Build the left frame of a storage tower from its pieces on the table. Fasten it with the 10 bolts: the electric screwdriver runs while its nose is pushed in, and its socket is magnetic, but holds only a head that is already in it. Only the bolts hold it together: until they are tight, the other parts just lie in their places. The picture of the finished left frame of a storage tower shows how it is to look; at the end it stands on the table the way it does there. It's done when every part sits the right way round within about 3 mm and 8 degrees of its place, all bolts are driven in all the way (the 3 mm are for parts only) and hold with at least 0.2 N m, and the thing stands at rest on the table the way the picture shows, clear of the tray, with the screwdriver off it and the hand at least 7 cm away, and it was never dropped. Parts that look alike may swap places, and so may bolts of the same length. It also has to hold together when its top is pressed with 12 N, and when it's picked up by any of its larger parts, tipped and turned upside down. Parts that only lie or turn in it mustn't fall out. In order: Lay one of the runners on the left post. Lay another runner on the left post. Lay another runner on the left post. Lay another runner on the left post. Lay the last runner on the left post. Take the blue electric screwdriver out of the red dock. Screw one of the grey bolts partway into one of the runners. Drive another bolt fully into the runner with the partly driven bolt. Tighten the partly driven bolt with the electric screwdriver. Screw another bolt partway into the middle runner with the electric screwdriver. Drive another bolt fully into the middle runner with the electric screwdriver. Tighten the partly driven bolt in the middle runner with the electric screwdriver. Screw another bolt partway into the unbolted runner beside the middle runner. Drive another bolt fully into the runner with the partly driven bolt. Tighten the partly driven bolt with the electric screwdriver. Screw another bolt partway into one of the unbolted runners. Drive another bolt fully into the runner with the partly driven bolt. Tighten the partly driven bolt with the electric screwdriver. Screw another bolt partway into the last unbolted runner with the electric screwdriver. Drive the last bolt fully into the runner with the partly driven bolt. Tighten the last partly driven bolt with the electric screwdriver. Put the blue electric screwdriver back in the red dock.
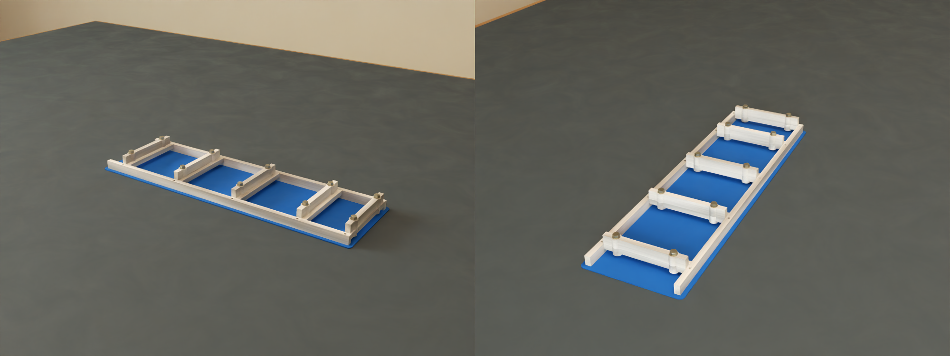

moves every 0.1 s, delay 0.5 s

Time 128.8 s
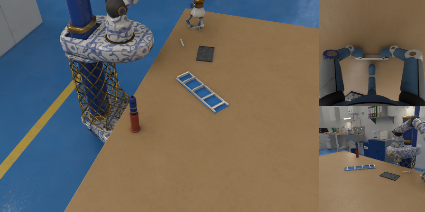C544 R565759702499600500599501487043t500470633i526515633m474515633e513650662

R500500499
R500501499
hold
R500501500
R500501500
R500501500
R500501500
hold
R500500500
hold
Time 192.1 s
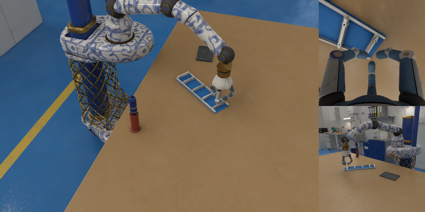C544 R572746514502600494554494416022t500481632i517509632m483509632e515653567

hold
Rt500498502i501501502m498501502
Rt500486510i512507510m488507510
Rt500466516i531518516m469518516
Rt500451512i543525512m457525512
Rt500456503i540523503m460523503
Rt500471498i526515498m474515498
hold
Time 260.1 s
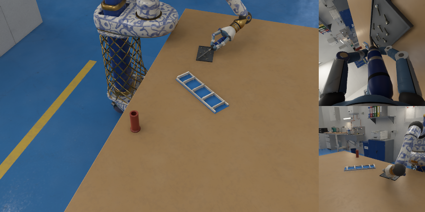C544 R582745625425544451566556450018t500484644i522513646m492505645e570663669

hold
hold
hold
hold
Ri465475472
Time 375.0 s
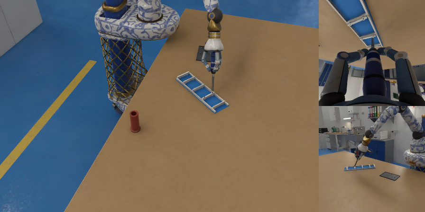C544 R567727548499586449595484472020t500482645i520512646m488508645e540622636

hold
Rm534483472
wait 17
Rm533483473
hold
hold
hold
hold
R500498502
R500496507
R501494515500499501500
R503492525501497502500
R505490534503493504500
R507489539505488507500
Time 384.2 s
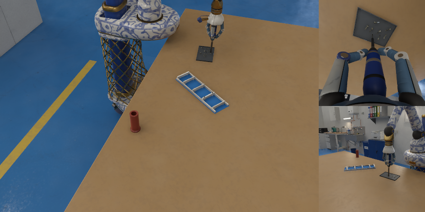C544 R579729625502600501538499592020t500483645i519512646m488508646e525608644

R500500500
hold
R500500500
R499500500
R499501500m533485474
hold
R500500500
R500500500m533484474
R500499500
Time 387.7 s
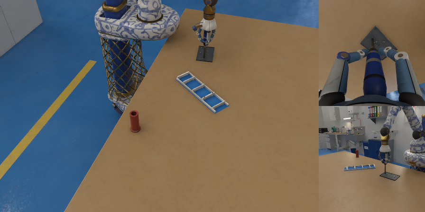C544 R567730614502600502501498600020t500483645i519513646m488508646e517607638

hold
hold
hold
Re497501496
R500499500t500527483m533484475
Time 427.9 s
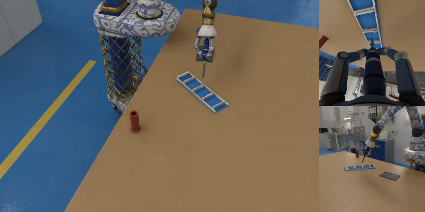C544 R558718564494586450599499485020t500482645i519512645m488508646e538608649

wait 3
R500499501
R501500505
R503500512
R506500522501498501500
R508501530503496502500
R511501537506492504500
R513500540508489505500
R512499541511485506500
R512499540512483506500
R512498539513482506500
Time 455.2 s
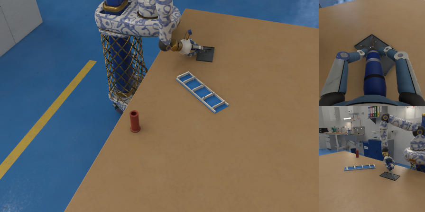C544 R558748624577543546526544414020t500482645i519512645m488508646e506640596

Rt501528482i466477473
Rt501528482
Rt501528482
Rt501528482
Rt501528482
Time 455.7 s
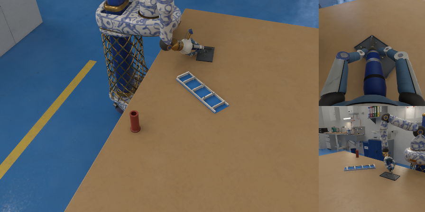C544 R559748625577543546526544414020t500482645i519512645m488508646e507640596

Rt501528482
Rt501528482
Rt501528482
Rt501528482
Rt501528482
Rt501528482
Rt501528482
R501500501t501528482
R501500501501500501500t501528482
R501499501506503504500t501528482
R501499501511506508500t501528482
R501499502514508510500t501528482
R501499501514508510500t501528482
R501499501514508510500t501528482
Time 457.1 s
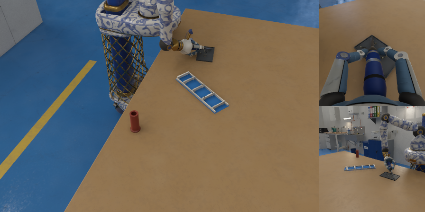C544 R559748625577543546526544414020t500482645i519512645m488508646e507640596

R501499501515508510500t501528482
R500499501515508510500t501528483
R501499501515508510500t501528483
R501499501514508510500t501528482
R501499501514508510500t501528482
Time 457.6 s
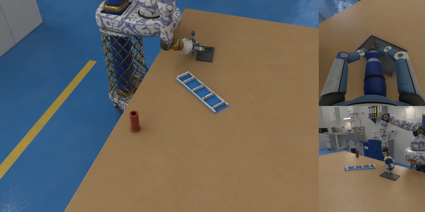C544 R559748625577544547512562422020t500483645i519512645m488508646e509639597

R500499501514508510500t501528483
R501499501515508510500t501528483
R501499501515508510500t501528483
R501499500514508510500t501528483
R501499500514508510500t501528483
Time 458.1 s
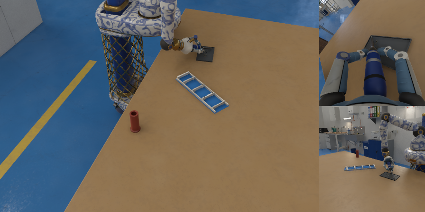C544 R559747625576544548490581442020t500483645i519512645m488508646e512639598

R501499501515508510500t501528483
R500499501515508510500t501528482
R500499500514508510500t501528483
R501499500514508510500t501528483
R501499500514508510500t501528483
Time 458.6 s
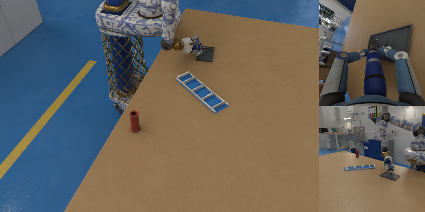C544 R559747625575544549468589468020t500483645i519512645m488508646e514638599

R501499501514508510500t501528482
R501498501514508510500t501528482
R501498500514508510500t501528483
R502499500514508510500t501528483
R501499500514508510500t501528483
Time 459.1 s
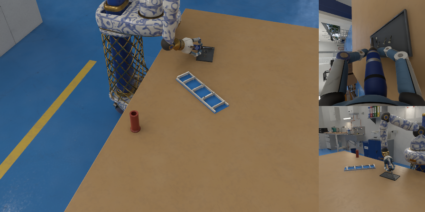C544 R560746625575543550451587498020t500483645i519512645m488508646e516639599

R501499500514508510500t501528483
R501499500514508510500t501528482m530482474
R501499500513507509500t501528483
R501499500508504506500t501528483
R501499500t501528483
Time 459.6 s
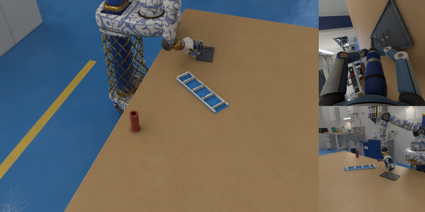C544 R560746625575543551440576525020t500483645i519512645m488508646e518639600

R501498500t501528483
R500498500500500500500t501528483
Rt501528483
Rt501528483
Rt501528483
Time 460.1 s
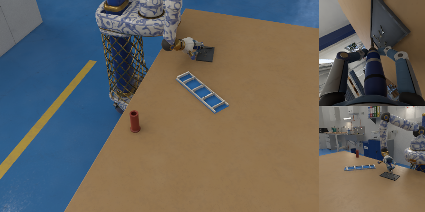C544 R560745625575542552434555551020t500483645i519512645m489508646e519639600

Rt501528483
Rt501528483e489499496
Rt501528483
Rt501528483
R499499499t501528483
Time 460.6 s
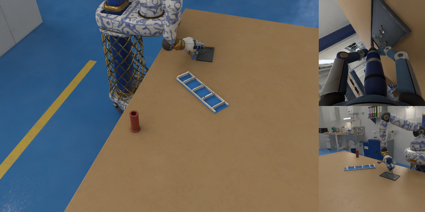C544 R561745625575542552434555551020t500483645i519512645m489508646e519638601

R498498498t501528483
R496497496t501528483
R496496494t501528483
R496493493499500501500t501528483
R498488494496499503500t501528483
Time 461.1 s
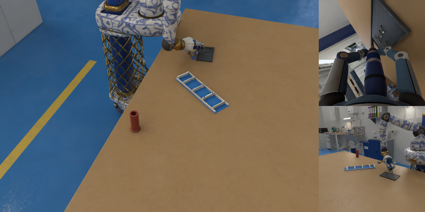C544 R561745625575542552434555551020t500483645i519512645m489508646e516638599

R501483497491498506500t501528483
R505478501486496509500t501528483
R509475505482494512500t501528483
R513475509480493515500t501528483
R515476511479492516500t501528483
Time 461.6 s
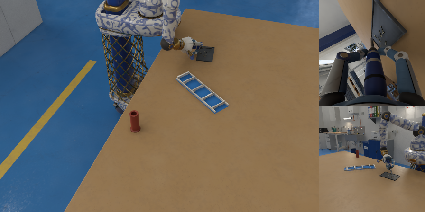C544 R559743622574543551433555551020t500483645i519512645m489508646e515636600

R516477513480491517500t501528483
R517479513480490518500t501528483
R519481513480489518500t501528483
R522483512481489518500t501528483
R523486513482489518500t501528483
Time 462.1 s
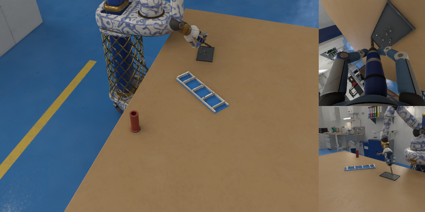C544 R563732624558570541419550529020t500483645i519512645m489508646e520614619

R522489513484489518500t501528483
R520491512485490517500t501528483
R516494510488492515500t501528483
R511496507491494511500t501528483
R506498504495496507500t501528483
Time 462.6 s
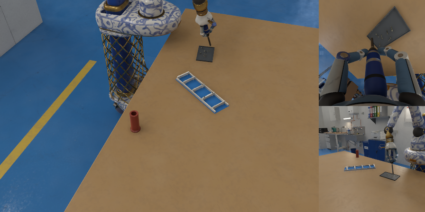C544 R571723631525595521403526499020t500483645i519512645m489508646e524598650

Rt501528483i465477472
Rt501528483m530482475
R500500499499500500500t501528483
Rt501528483
R500499500t501528483
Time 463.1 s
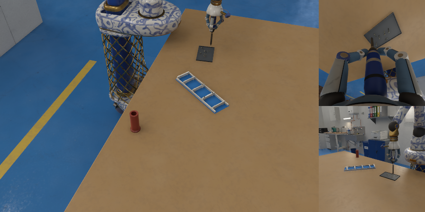C544 R579720635498600502402499482020t500483645i519512645m489508646e533599666

Rt501528483
Rt501528483
Rt501528483
Rt501528483
Rt501528483
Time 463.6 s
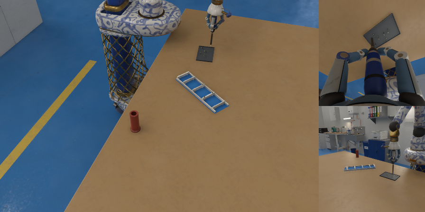C544 R579721636496600501402497481020t500482645i519512645m488508646e534600667

Rt501528483
Rt501528483
Rt501528483
Rt501528483
Rt501528483
Rt501528483
Rt501528483
Rt501528483
Rt501528483
Rt501528483
Rt501528483
Rt501528483
Rt501528483
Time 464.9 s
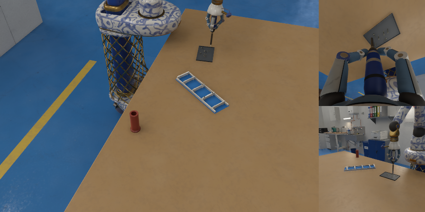C544 R579720636497600501402497481020t500482645i519512645m488508646e534600667

Rt501528483
Rt501528483
Rt501528483
Rt501528483
Rt501528483
Rt501528483
Rt501528483
Rt501528483m529482475
R498498496t501528483
R496497490501500500500t501528483
R493496481501499500500t501528483
R490495471500497500500t501528483
R487494463500493500500t502528483
R485495457500489500500t502528483
R484496454499485500500t502528483
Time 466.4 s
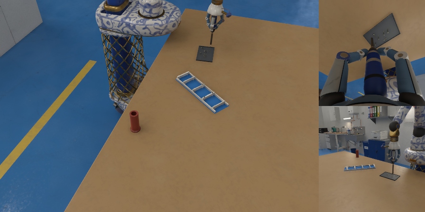C544 R579720636497600501402497481020t500482645i519512645m488508646e534600667

R485497454499483500500t502528483
R485497454500482500500t502528483
R486498453500481500500t502528483
R486499452499481499500t502528483
R485499452499481499500t502528483
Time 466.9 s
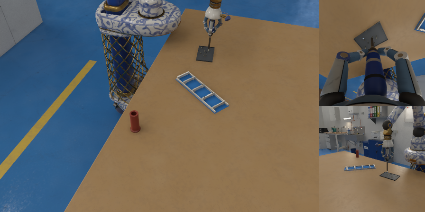C544 R573718620497600502404497472020t500482645i519512645m488508646e532600660

R484499452499482500500t502528483
R485499452499482500500t502528483
R484499452499481500500t502528483
R483500452499481499500t502528483
R483500453499482500500t502528483
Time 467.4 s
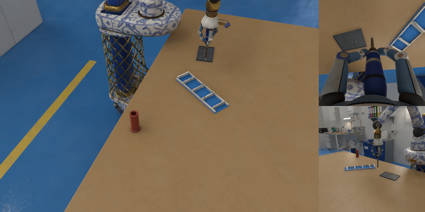C544 R566717598497600501416498445020t500482645i519512645m488507646e532603647

R484500454499482500500t502528483
R486500458499484500500t502528483
R487501464499487500500t502528483
R491502474499491500500t502528483
R494504482499494499500t502528483
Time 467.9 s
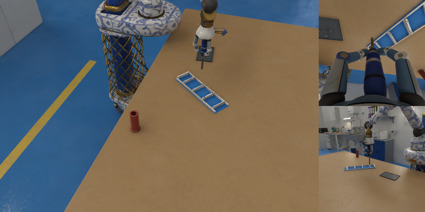C544 R557718573497600499439498420020t500482645i519512645m488507646e529609632

R497505489t502528483
R497505493t502528483
R499504496t502528483
R499502498t502528483
Rt502528483
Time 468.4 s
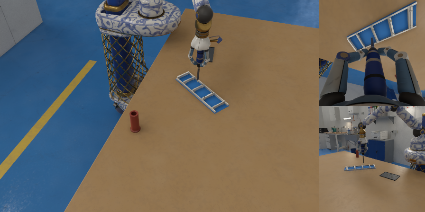C544 R549718552498600498464498407020t500482645i519512645m488507646e526617619

Rt502528483
Rt502528483
Rt502528483
Rt502528483
R500499500t502528483
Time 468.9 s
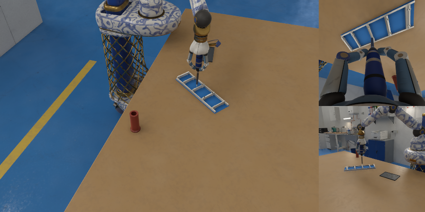C544 R547721547499600498467497406020t500482645i519512645m488507646e525620616

Rt502528483
Rt502528483
Rt502528483
Rt502528483
Rt502528483
Rt502528483
Rt502528483
Rt502528483
Rt502528483 B499499500
Rt502528483 B497496500
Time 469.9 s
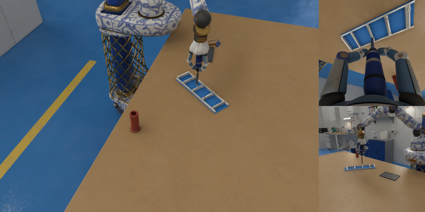C544 R547721547499600497467497406020t500482645i519512645m488507646e525620616

Rt502528483 B495493500
Rt502528483m529483476 B494492500
Rt502528483 B494492500
Rt502528483 B495493500
Rt502528483 B497495500
Rt502528483
Rt502528483
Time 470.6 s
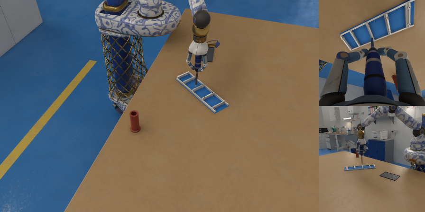C544 R546721546499600497467497406020t500482645i519512645m488507646e524620615

Rt502528483
Rt502528483
Rt502528483
Rt502528483
Rt502528483
